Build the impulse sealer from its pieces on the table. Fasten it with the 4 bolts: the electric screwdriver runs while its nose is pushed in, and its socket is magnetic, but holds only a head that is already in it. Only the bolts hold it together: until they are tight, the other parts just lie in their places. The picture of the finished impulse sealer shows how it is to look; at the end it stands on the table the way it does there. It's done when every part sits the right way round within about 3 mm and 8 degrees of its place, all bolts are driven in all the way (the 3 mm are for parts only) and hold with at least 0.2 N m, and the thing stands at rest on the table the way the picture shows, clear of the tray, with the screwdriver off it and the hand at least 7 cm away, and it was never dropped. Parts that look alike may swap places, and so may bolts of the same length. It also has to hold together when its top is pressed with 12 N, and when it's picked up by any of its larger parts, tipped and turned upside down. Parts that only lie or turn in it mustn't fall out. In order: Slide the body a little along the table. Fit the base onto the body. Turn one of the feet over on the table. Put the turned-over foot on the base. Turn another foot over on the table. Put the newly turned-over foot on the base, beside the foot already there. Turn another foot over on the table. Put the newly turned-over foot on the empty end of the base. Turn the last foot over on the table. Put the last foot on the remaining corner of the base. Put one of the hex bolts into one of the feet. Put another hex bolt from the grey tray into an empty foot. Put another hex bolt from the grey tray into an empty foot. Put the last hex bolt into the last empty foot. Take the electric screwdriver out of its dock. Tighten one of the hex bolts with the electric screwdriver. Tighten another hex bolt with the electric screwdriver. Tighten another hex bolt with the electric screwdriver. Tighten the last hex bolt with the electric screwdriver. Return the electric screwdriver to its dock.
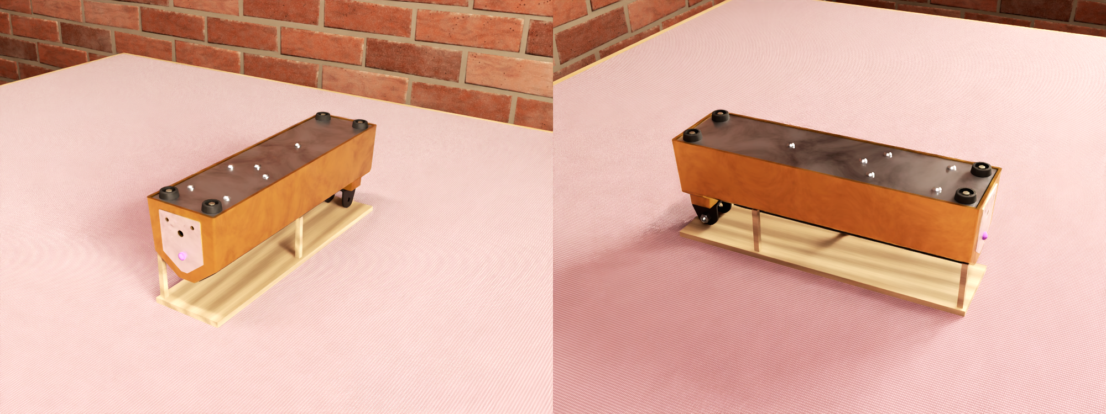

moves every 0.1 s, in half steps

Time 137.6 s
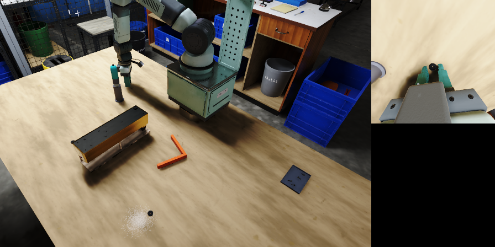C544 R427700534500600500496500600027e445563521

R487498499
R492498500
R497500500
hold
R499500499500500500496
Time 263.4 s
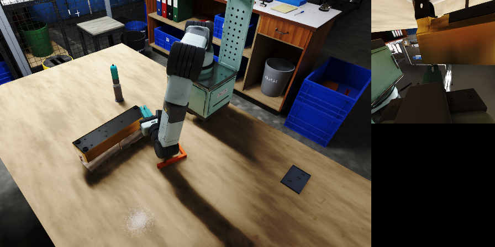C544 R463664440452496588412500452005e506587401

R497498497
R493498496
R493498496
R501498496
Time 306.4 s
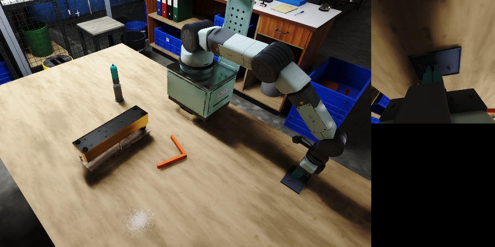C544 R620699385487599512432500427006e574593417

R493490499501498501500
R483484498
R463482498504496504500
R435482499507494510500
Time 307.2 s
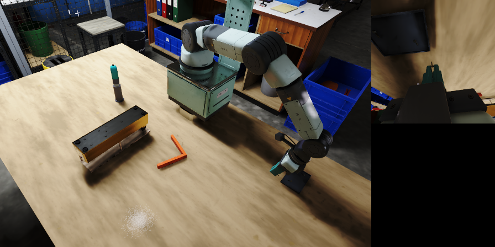C544 R593691384473594521439500421006e564583412

R394478499513488518500
R394476499513488518500
R392478498512490519500
R394478496512488519500
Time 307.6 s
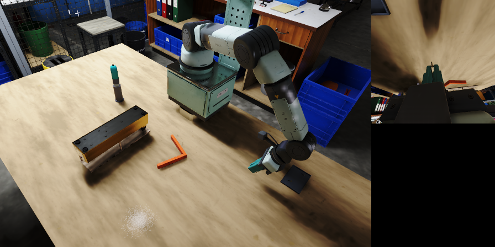C544 R571686383459588526446500416006e556578410

R397480499512488519500
R394480499512488519500
R397482499512488519500
R395484498511488521500
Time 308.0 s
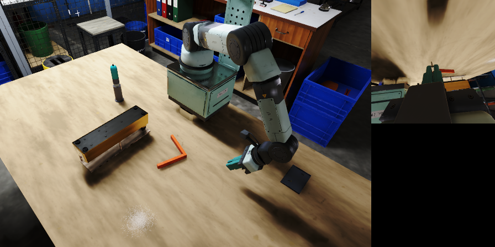C544 R548682383445578529454500411006e550574408

R398482497509490520500
R394478496509490520500
R392476498509488520500
R391478496508488521500
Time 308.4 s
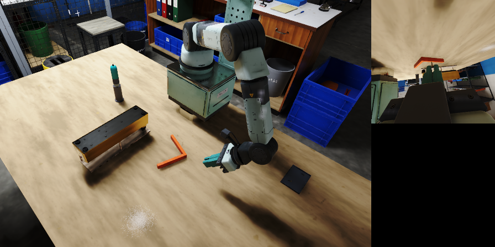C544 R526678382433568529461500408006e544572407

R397480496508488521500
R394480496508488521500
R397482496508488521500e473502494
R395482495508488521500
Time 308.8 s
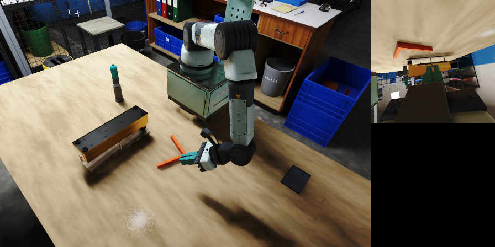C544 R503674381421555526469500405006e539571406

R394484496506490520500
R394482496505488521500
R397480496505488521500
R399480493505488521500
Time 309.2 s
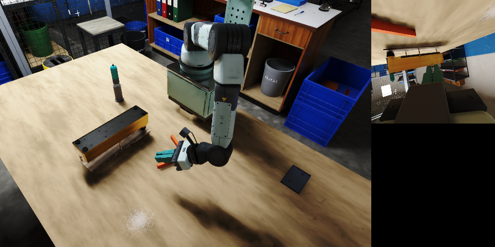C544 R481670380411541521477500403006e535573405

R394480493505488521500
R395480495505488521500
R395480495502490521500
R394482496502488521500
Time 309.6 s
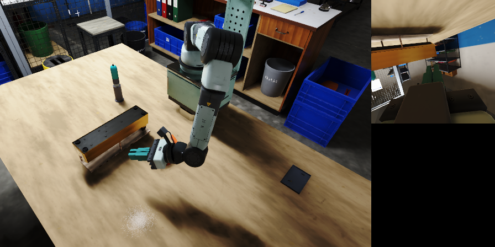C544 R458666379405527515484500401006e530576403

R394482496502488521500
R395482498502488521500
R398484497502488521500
R404486497503488520500
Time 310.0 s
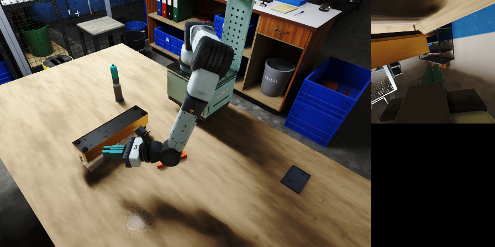C544 R436662378401511507493500400006e524583400

R414488498502490518500
R433492498500492514500
R458496498499494510500
R476498499
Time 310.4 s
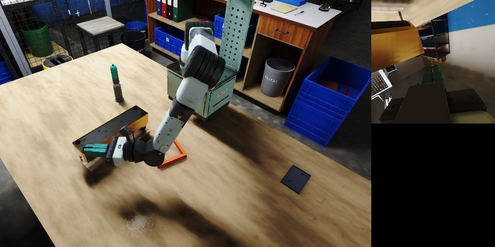C544 R424660378400502502498500400006e519590399

hold
hold
hold
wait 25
R495500506
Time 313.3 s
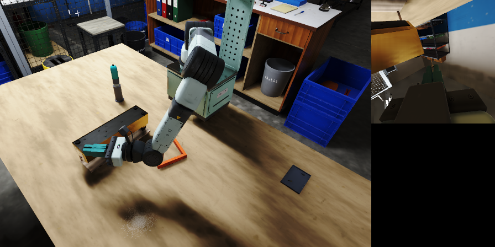C544 R423660378400502502498500400006e518590399

R489502514
R484504526
R480504533
R480506533
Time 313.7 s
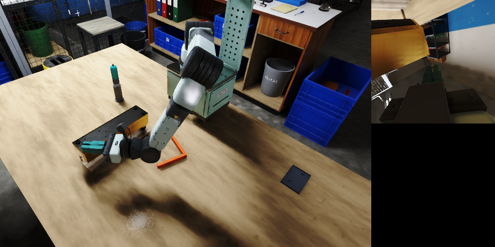C544 R420661383400502502498500400006e517590399

R485510527
R491512519
R496512510
R500508503
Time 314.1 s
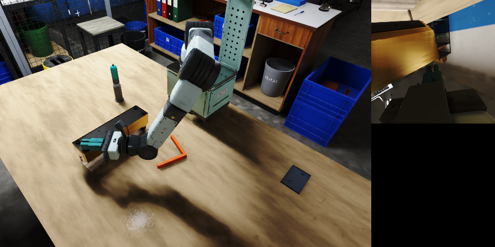C544 R418663387400502502498500400006e516592399

R500504500
R500502500
hold
hold
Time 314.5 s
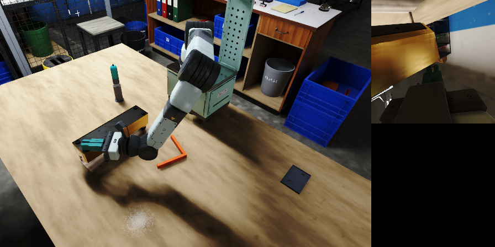C544 R418664387400502502498500400006e516593399

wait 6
R500502500
hold
R500504500
R500502497
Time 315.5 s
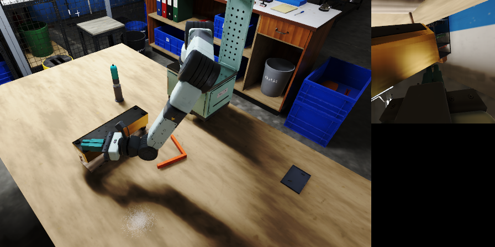C544 R418664387400502502498500400006e516593399

R501504499
hold
R501502501
hold
R501502501
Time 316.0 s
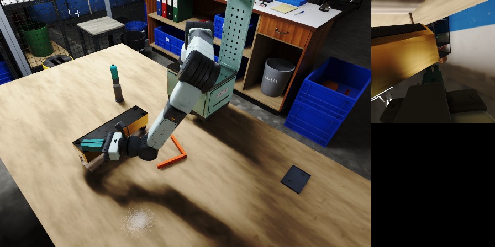C544 R418664387400502502498500400006e516593398

R500502500
hold
R499502499
hold
hold
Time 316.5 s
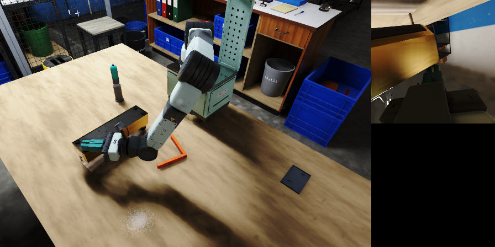C544 R417665387400502502498500400006e515593399

R501502499
R503502500
R501502501
R500502503
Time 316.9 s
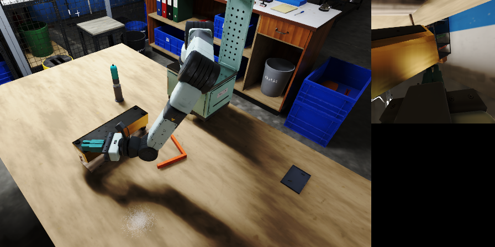C544 R418665387400502502498500400006e516594398

hold
R500504500
hold
hold
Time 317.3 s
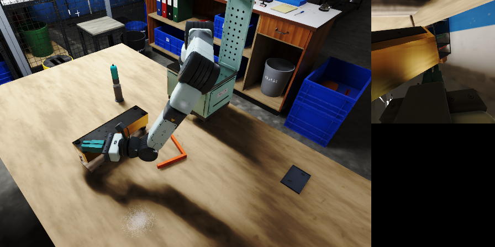C544 R418666387400502502498500400006e515594398

R500502500
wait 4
Re508506500
hold
hold
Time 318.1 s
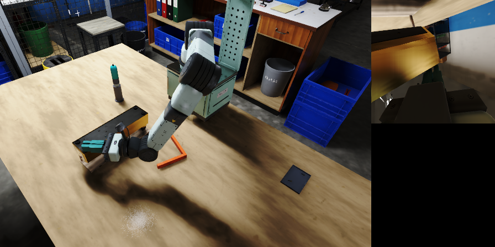C544 R418666387400502502498500400006e516595398

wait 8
R501500499
R501498499
hold
R500500500500500500521
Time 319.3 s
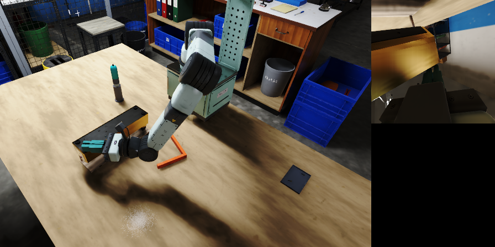C544 R418666387400502502498500400006e517595398

hold
hold
hold
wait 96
R500496500
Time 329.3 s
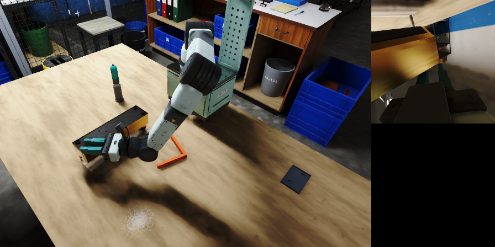C544 R418666387400502502498500400027e516595398

R503492500
R507490496503498497500
R517494491505498494500
R533504482511496491500
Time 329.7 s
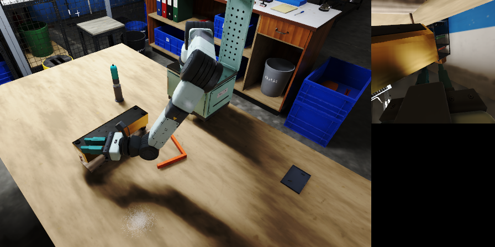C544 R418664386400503501499501400027e518592399

R554516469518494484500
R570528461523492481500
R578536455526492478500
R586540455528490477500
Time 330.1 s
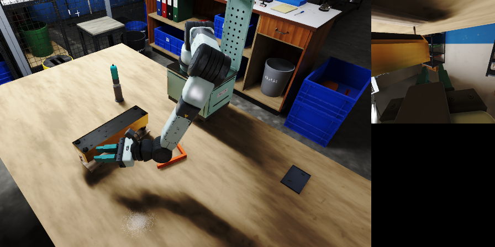C544 R433669378401517498505518402027e523588399

R591538459526488475500
R592538463526484475500
R592536466528484477500
R594534470526484478500
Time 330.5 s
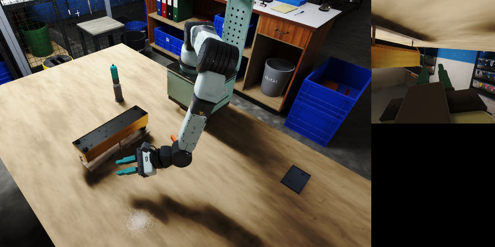C544 R452677370406535493520535408027e528583401

R601532469526482478500
R600528470525480479500
R602526473525478479500
R601522477522478480500
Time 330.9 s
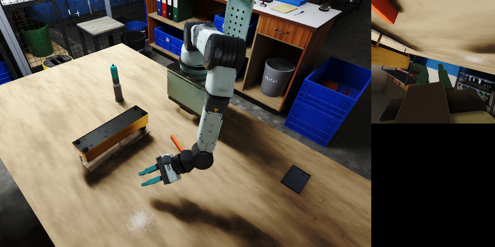C544 R471683365413548489536546419027e533579402

R604520477523478478500
R601520480523476481500
R606518481521474481500
R607516485521474481500
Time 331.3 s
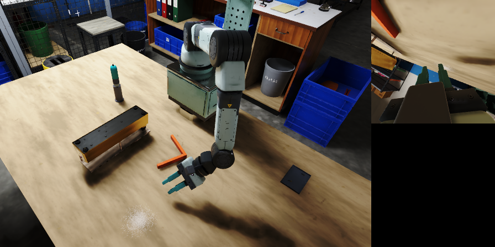C544 R496688360425564483558552437027e536576404

R610516488521474481500
R612514492521474481500
R612510495519472482500
R612508498518472484500
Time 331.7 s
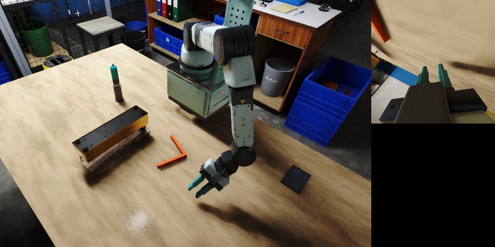C544 R520691358438576480575551458027e539574405

R612508501516470483500
R613506502516470483500
R612502504516470483500
R609500509515470484500
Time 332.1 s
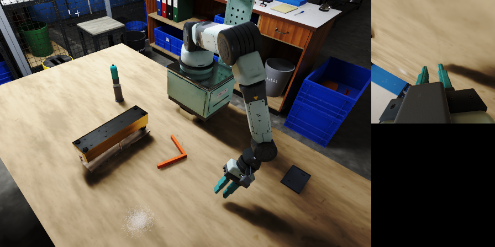C544 R544692359452585478588545483027e543574406

R609498512512468484500
R611496514512468484500
R612496515514468483500
R612496518511468483500
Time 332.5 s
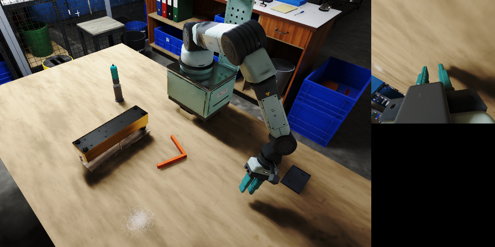C544 R564691361465591477593536505027e546574407

R608494519509468484500
R608494525509466484500
R608494525508466483500
R606492528508468483500
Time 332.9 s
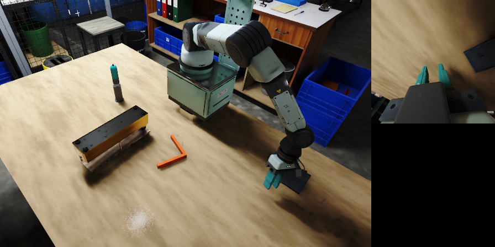C544 R591690367484596478592522533027e550575408

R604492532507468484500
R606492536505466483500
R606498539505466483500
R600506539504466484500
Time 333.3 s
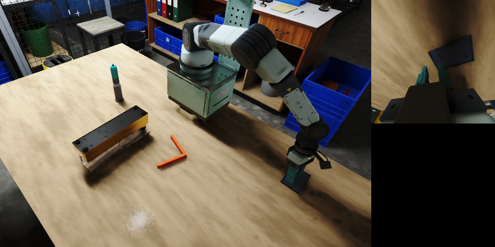C544 R613688374501598481583510555027e555578409

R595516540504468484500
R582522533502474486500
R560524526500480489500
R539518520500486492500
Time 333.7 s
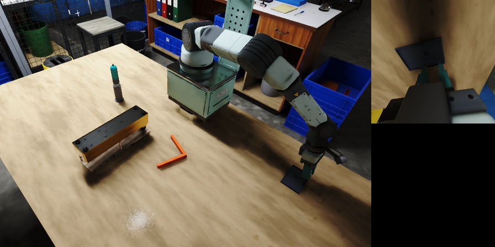C544 R631693381514598484571502571027e561585410

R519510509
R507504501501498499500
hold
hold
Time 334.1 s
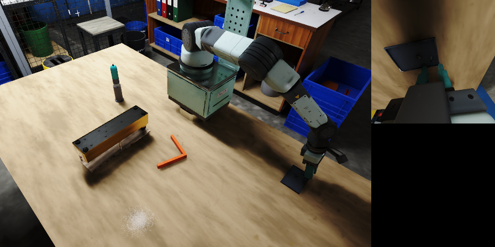C544 R633694383516598485568500573027e561587410

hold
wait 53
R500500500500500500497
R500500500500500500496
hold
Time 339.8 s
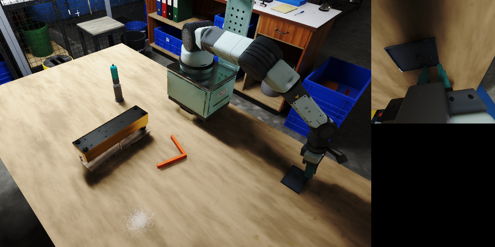C544 R633694383516598485569500573023e561587410

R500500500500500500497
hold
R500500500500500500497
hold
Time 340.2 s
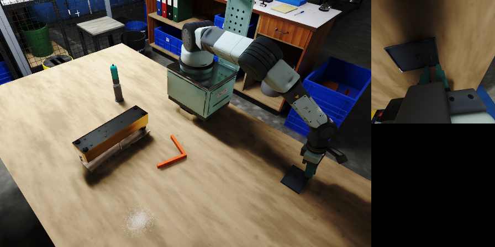C544 R633694383516598485569500573017e561587410

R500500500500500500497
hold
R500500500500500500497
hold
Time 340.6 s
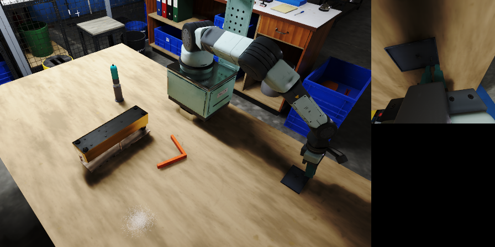C544 R633694383516598485569500573011e561587410

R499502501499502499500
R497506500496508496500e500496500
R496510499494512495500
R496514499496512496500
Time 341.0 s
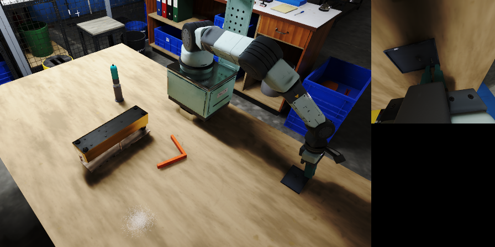C544 R632695383518597482572500569011e561586410

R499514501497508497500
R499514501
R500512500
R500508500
